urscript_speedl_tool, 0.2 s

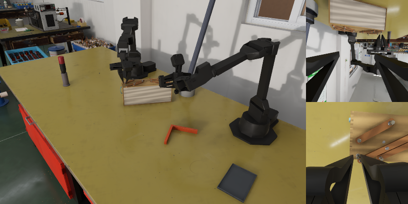R -150 511 1101, -1 100 -2, 95 1 31, 13. L 66 426 955, -39 28 88, -91 -2 -41, 66. Camera 664, 0 50 86, 100 -1 0

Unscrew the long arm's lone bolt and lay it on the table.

speedl(in_tool([0.001, 0.004, 0.000, -0.02, 0.01, 1.85]), a=5) # right
rq_move(204) # right
speedl(in_tool([0.000, 0.000, 0.000, 0.00, 0.00, 0.00]), a=5) # left
rq_move(0) # left
